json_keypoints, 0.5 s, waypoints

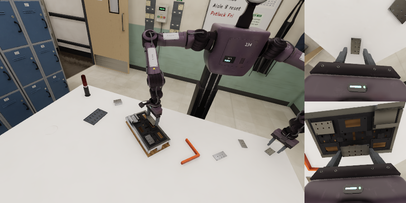R 349 -451 116, 0 -1 -100, -80 -61 0, 86. L 405 344 50, 0 0 -100, -85 -52 0, 50. Base. Camera 993 -454 753, -79 -1 -61, -8 99 9
{"right": {"points": [349.3, -450.7, 236.5, 391.3, -419.3, 116.3, 307.2, -483.3, 116.7]}, "left": {"points": [405.2, 343.7, 170.0, 375.4, 325.9, 50.0, 434.8, 362.2, 50.0]}, "base": [0.0, 0.0, 0.000]}

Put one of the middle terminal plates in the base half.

{"right": {"points": [368.5, -458.2, 230.9, 391.2, -422.9, 108.7, 315.5, -481.1, 115.3]}, "left": {"points": [405.4, 343.8, 169.8, 375.6, 326.0, 49.8, 435.1, 362.2, 49.9]}, "base": [0.0, -0.2, 0.000]}
